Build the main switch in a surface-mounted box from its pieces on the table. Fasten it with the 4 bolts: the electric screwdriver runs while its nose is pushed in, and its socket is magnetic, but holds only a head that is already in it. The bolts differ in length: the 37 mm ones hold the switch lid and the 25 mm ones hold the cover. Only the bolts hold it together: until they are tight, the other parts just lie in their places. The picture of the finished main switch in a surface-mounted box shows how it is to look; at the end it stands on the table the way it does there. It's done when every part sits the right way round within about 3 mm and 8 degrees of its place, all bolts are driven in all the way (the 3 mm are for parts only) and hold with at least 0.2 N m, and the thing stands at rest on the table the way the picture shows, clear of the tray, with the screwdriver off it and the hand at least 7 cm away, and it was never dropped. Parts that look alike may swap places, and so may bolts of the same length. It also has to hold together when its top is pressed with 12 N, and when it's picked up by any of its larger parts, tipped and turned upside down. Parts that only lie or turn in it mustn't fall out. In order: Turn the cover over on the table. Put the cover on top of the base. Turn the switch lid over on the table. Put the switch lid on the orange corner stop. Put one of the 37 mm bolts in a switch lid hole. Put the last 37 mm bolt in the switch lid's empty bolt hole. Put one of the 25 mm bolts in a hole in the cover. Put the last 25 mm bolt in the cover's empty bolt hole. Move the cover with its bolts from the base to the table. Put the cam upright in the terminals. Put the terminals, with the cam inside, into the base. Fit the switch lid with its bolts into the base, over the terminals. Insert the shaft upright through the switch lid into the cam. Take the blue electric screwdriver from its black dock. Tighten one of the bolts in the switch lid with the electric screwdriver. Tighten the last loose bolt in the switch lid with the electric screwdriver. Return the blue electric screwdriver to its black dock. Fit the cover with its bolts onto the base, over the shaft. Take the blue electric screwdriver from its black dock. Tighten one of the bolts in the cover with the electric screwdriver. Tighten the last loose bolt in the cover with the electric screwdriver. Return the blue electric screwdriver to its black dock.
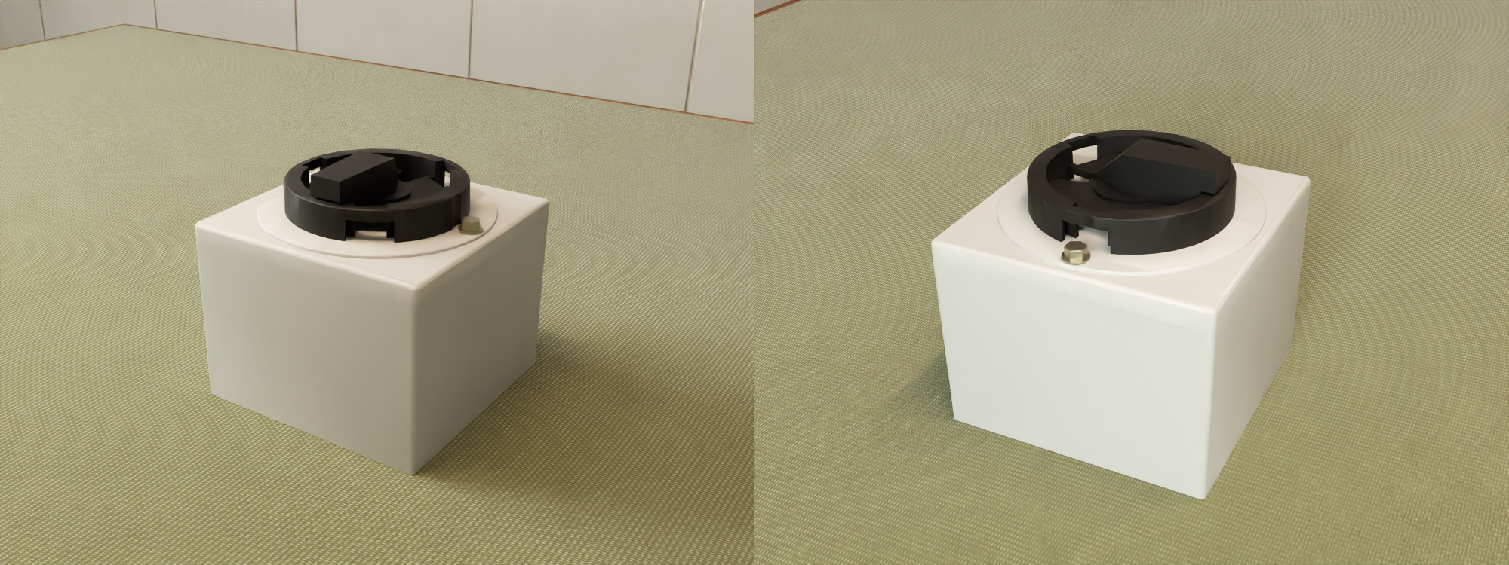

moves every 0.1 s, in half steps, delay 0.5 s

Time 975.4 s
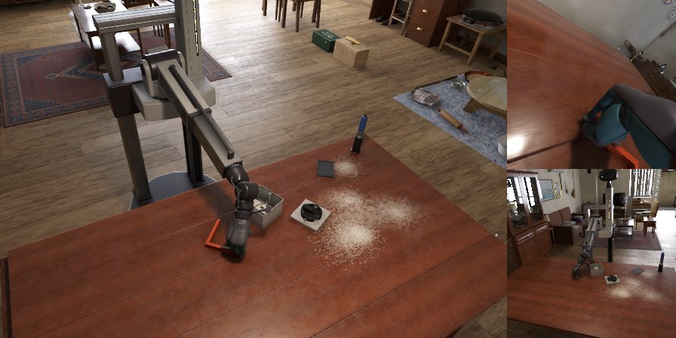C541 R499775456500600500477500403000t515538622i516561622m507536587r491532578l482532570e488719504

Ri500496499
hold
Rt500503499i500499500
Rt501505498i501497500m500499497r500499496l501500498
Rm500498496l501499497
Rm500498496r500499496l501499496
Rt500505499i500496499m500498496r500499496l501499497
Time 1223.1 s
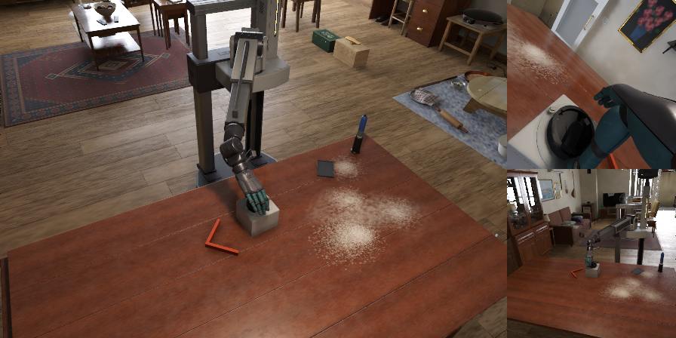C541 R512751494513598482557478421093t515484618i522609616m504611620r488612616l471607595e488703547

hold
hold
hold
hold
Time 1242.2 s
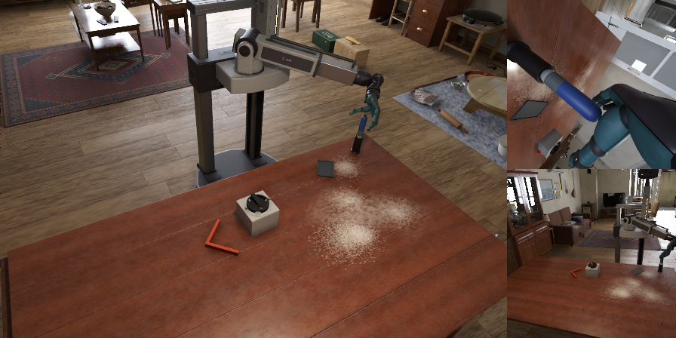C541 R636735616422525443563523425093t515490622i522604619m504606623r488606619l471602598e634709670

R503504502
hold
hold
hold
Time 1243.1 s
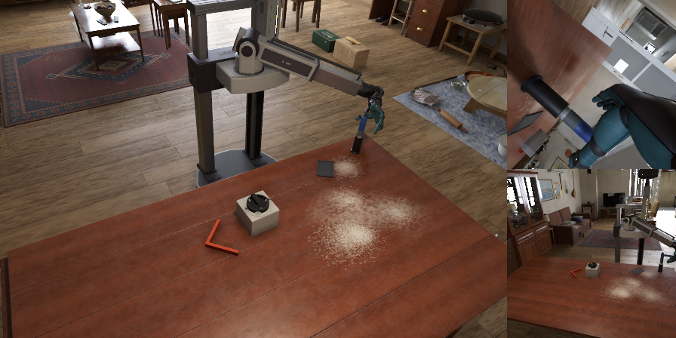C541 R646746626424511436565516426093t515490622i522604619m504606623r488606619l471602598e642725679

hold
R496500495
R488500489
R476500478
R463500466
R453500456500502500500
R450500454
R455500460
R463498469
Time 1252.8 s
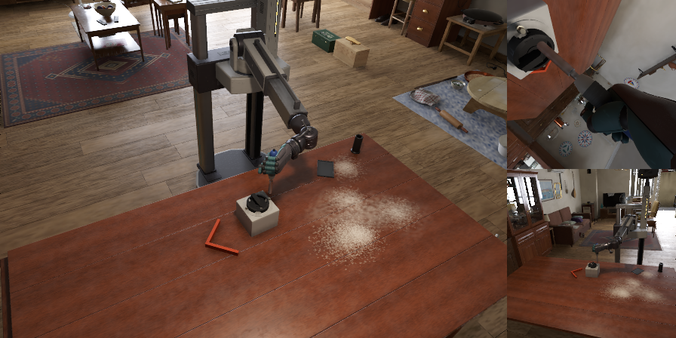C541 R510712505400510500501516401000t535565602i519535579m505529574r492526568l480528565e550696555

hold
hold
Rl502501485
Rt499504497
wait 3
Rl501501485
Rt498504498
R506504499502500497500
R508510499504498498500
R508516499
R504520501501500498500
R502518501
R500514500
Rr500499500
Rt498504497r500499500
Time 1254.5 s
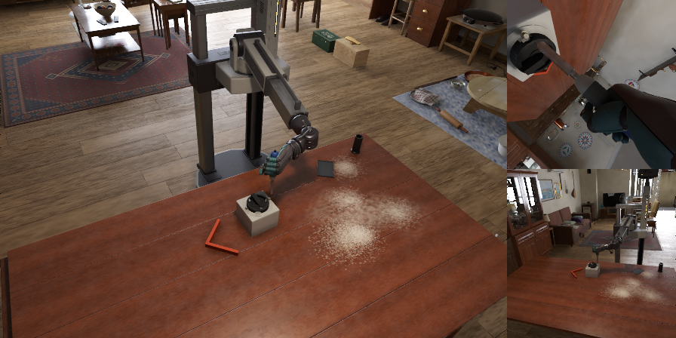C541 R511714505400510500502517402000t535565602i519535579m505529574r492526568l480528565e551697555

Rr501500500
Rr500501500
hold
hold
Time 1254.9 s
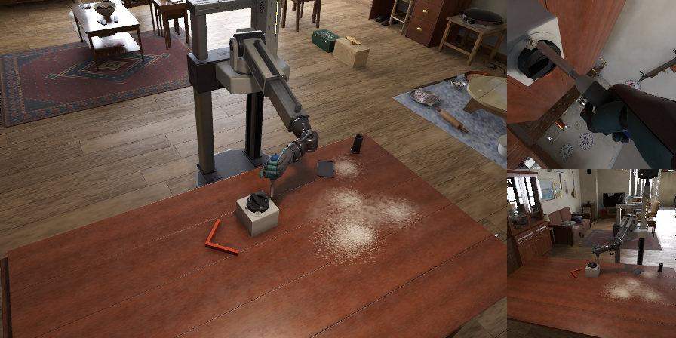C541 R511718505401510500502518402000t535565602i519535579m505529574r492526568l480528565e551700555

hold
Rt498503498
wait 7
Rt498503499
hold
hold
Rl502501485
hold
hold
hold
Rl501501485
R496502499t498504497
R493506500
R491508499t499504497
R491510499501500498500
R494510498
R496508499
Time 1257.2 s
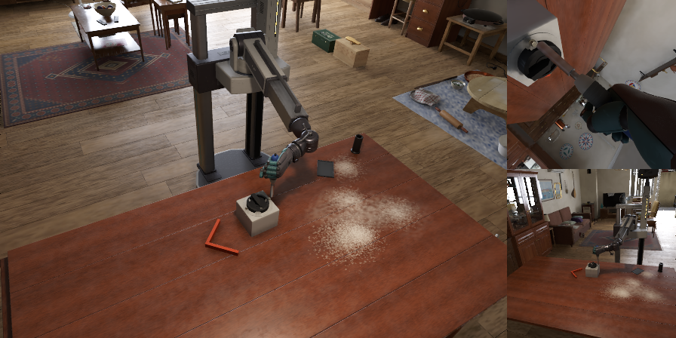C541 R511718505401510500502518402000t534565602i519535579m505529574r492526569l481528565e551700555

hold
R500500500
hold
hold
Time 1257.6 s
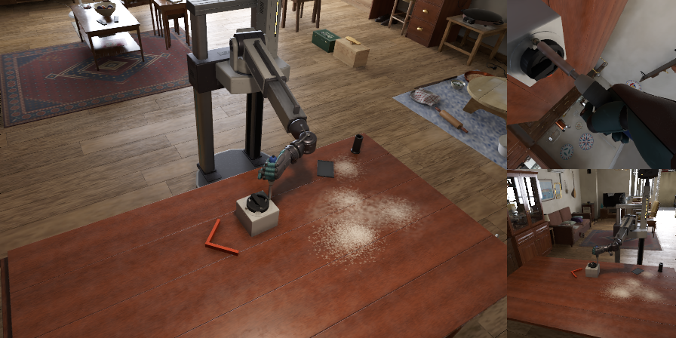C541 R509720505401510500502518402000t535565602i519535579m505529574r492526569l480528565e550702555

Rt499503498
hold
R500500500
R500502500
R500504500
R498504499
R498504499
R498504499
R500504500
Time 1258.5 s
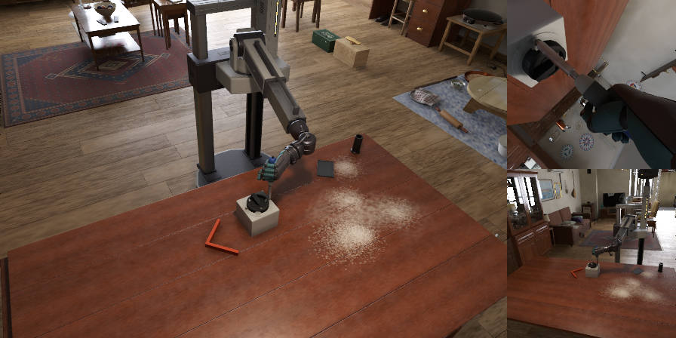C541 R509720505401511500502518402000t535565601i519535579m505529574r492526569l480528565e550702555

hold
R500502500
R500504500
R500506500
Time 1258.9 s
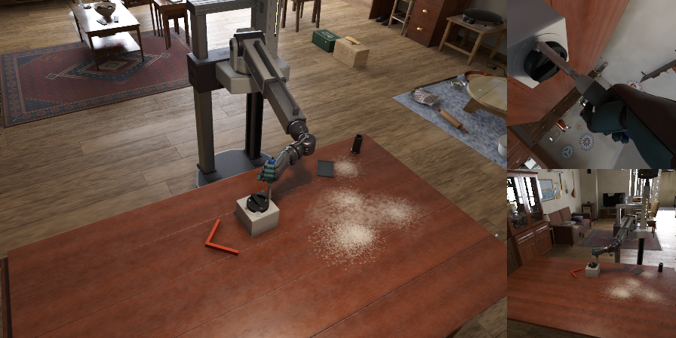C541 R509722505401510500502518402000t535565601i519535579m505529574r492526569l480528565e549703555

hold
hold
hold
hold
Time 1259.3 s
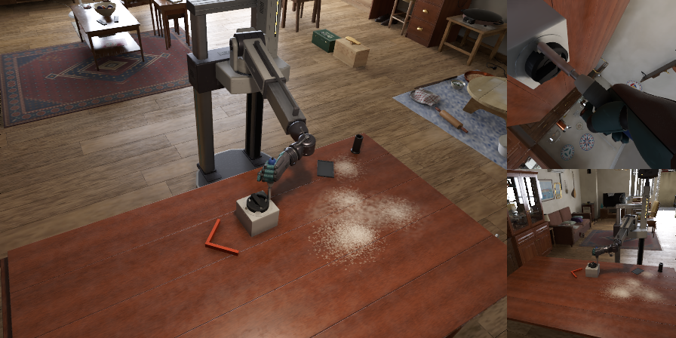C541 R509722505401511500502518402000t535565601i519535579m505529574r492526569l480528565e549704555

Rr500499499
hold
Rt499503499
hold
R500508497
R500514497
R501516498
R500514500
R501514498t499504497
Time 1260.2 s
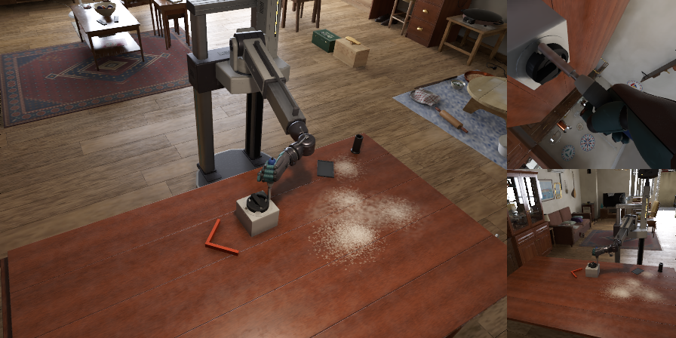C541 R509722505401512500502518402000t535565602i519535579m505529574r492526568l480528565e549704555

R500516497r500501500
R500516497
R500518497
R500518497r500500499
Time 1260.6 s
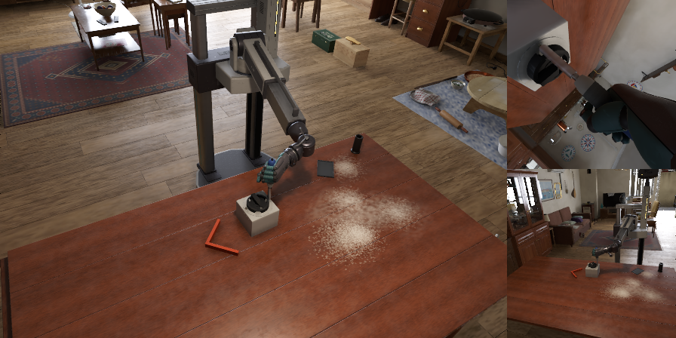C541 R509724505401512500502518402000t535565602i519535579m505529574r492526568l479528565e549704555

R500518497
R500518497
R500518497
R500518497t499503498
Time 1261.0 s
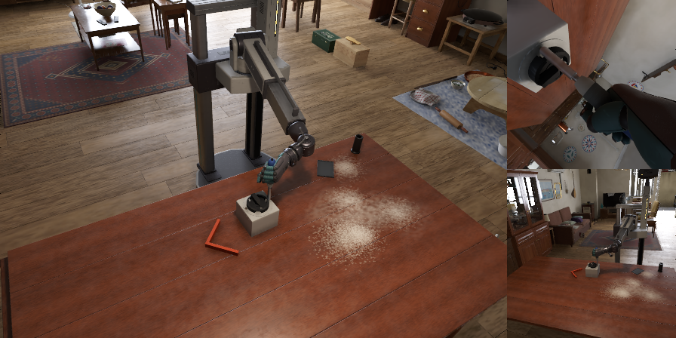C541 R509724505401514500502517402000t535566602i519535579m505529574r492526569l479528565e549705555

R500520497
hold
hold
hold
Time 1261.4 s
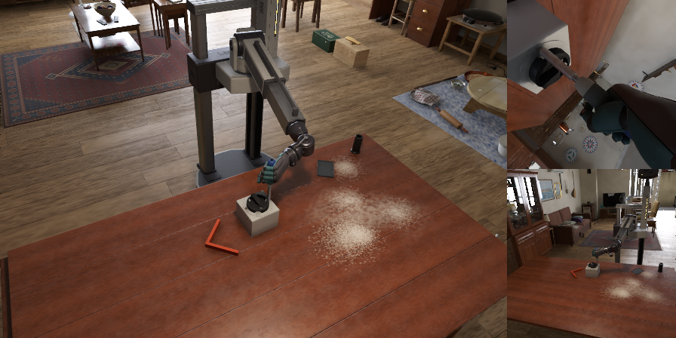C541 R509725505401515500503517402000t535566602i519535579m505529574r492526568l479528565e549705554

R498520499
hold
hold
hold
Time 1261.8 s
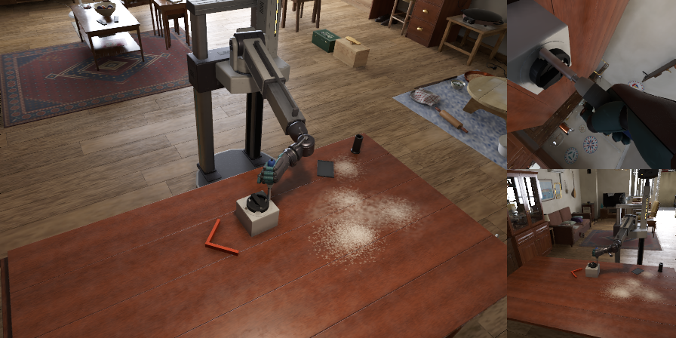C541 R509725505401515500503517402000t535566602i519535579m505529574r491526568l479528565e549705554

R500520497r500499499l504502485
Rt499502498
hold
R500520497
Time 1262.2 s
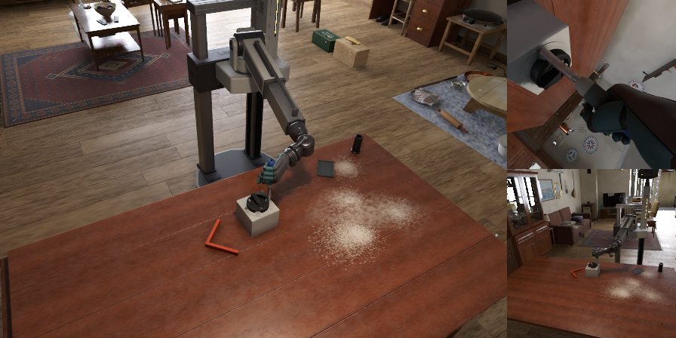C541 R509725506401515500503517402000t535566602i519535579m505529574r491526568l479528565e549705555

hold
R500520497r501500499
hold
R498520499
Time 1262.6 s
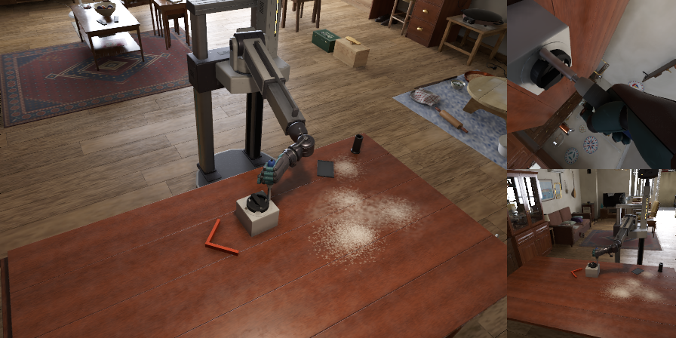C541 R509725505401515500503517402000t535566601i519535579m505529574r491526568l479528565e549705555

R498520499
hold
Rt499502499r500501499
hold
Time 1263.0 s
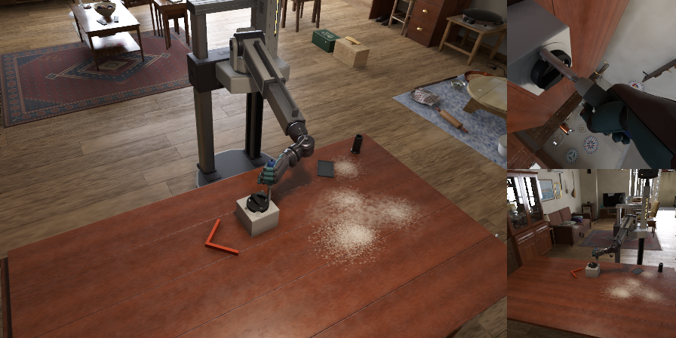C541 R509726505401515500503517402000t535565601i519534579m505529574r492526568l479528565e549705554

Rr499501499
hold
hold
R500512497t499502500l504501485
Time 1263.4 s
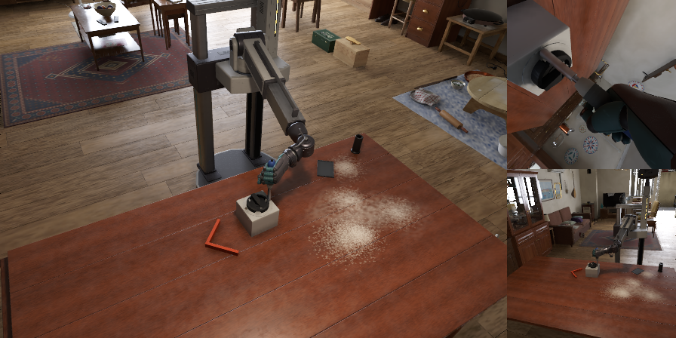C541 R509726505401515500503517402000t535565601i519534579m505529574r492526568l479528565e549706555

R498506499r500500499
R498498499
R498494499
R500496497t499503498
hold
R501502498
Rl503502486
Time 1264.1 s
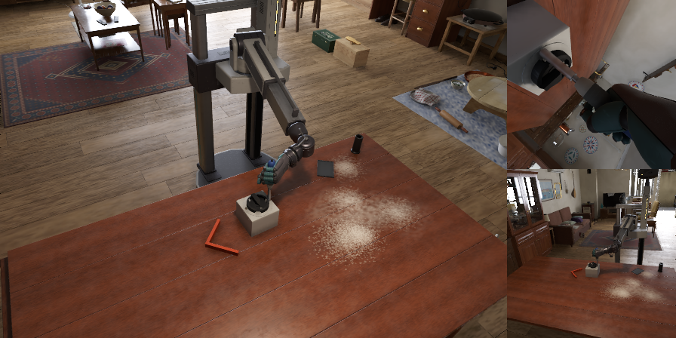C541 R509726505401514500502518402000t535565602i519534579m505529574r491526568l479528565e549705555

Rr500499500
hold
R498502499
hold
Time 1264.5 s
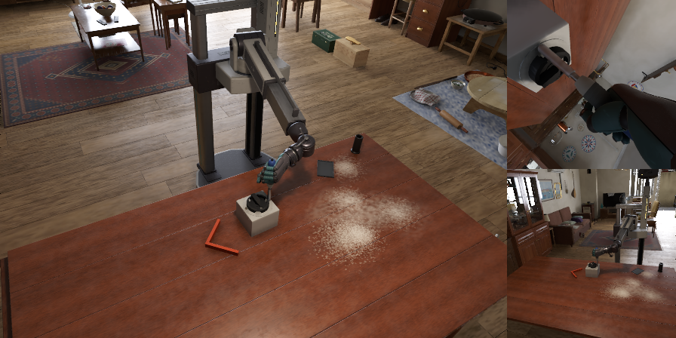C541 R509724505401512500502518402000t535565602i519534579m505529574r491526568l480528565e549705555

R498500499
R500498500t499503498
R500496500l502501486
R498494499r501500499
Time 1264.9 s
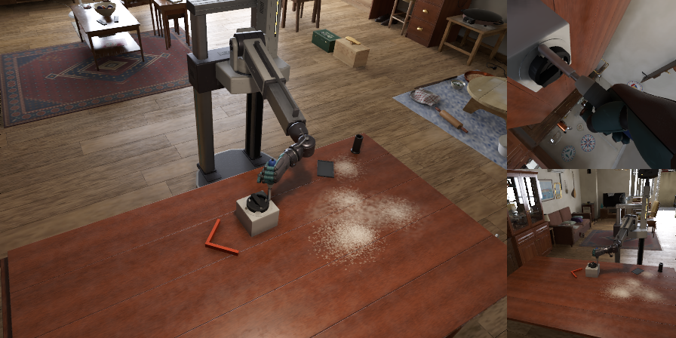C541 R509724505401512500502518402000t535565602i519534579m505529574r491526568l480528565e549705555

R498492499
R500492500r500501499
R500492500l502502487
R498492499
R498494499
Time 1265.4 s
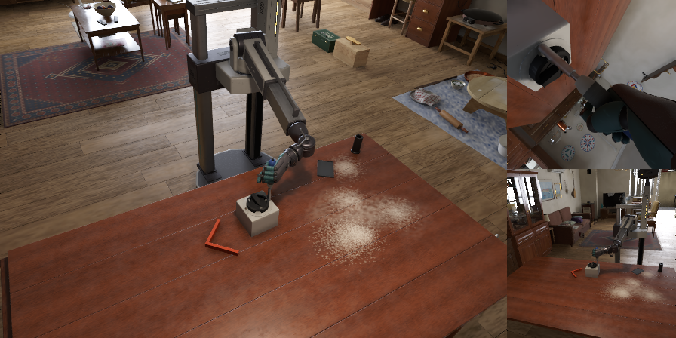C541 R509724505401511500502518402000t535565602i519534578m505529574r492526568l480528565e549705555

hold
Rt498502498
hold
hold
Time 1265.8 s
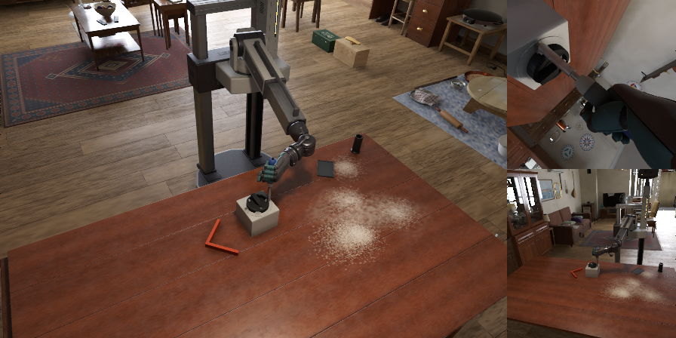C541 R509722505401511500502518402000t535566602i519534578m505529574r492526568l480528565e549704555

hold
hold
hold
Rt499502499r500499500
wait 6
Rt499502500r499500499
Rr499501499
hold
hold
hold
hold
Rt499503498
hold
hold
Rr501500500
hold
hold
Rr500499500
Rt499503498
hold
Rr500500499
hold
Rt499502498
hold
hold
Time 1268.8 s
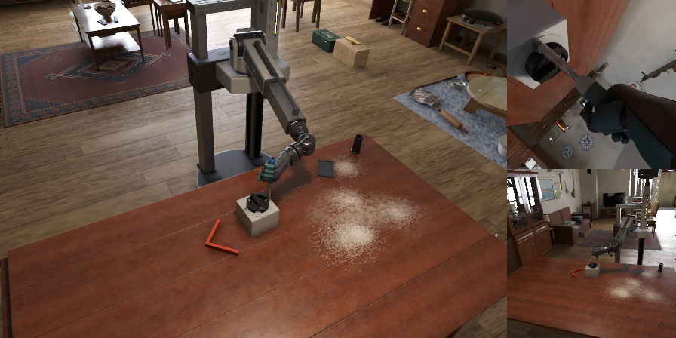C541 R509722505401511500502518402000t535565602i519534578m505529574r492526568l480528565e549703555

Rr499500499
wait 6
Rr500501500
hold
Rt499502499
hold
Rt499502500
Rr501500499
hold
hold
Rr500499499
hold
Rt498502498
hold
hold
Rr499500500
hold
hold
hold
hold
Rt499503499
hold
hold
hold
hold
hold
Rr501500500
Rt499502498
hold
hold
hold
hold
Rr499500499
hold
R500490500500500497500
R500480500
R495468496499494494500t499502499
R488460489499488492500
R479466478499480494500
R475484467500470500500
R468494462500464503500
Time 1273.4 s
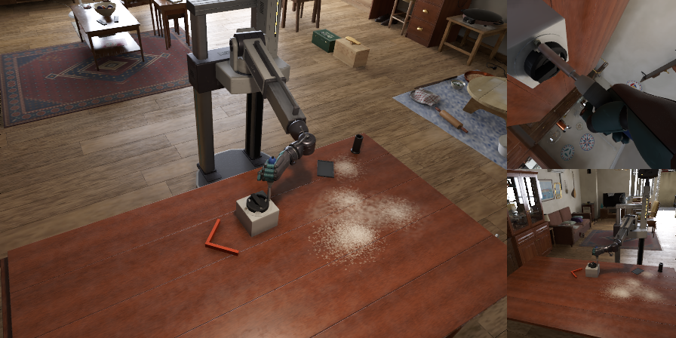C541 R509720505401511500502518402000t535565601i519534578m505529574r491526568l480528565e549701555

R465496463500462503500
R464496461499462502500
R464496461499462502500
R470496466499468502500t499502500
